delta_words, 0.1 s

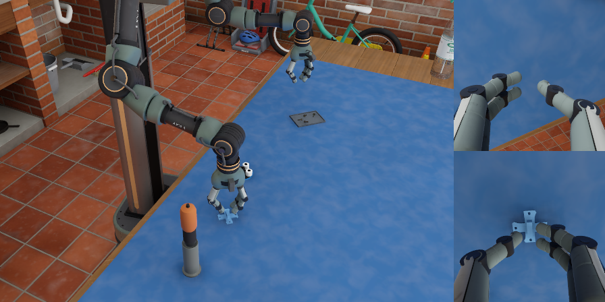R 12 884 882, 0 100 0, 97 0 22, 18, tips 0 -18 146, 12 17 147, -12 16 147. L 297 844 1569, 4 100 1, -90 4 -44, 21, tips 0 19 146, 12 -18 147, -12 -18 147. Base. Camera 924, 1 61 79, 100 -1 0

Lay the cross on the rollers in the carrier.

R right 1 down 11 away 1 tipaway 0 open 1t500500500i500500500m500500500 L right 0 tipaway 0t500500500i500501500m500501500 B500500500
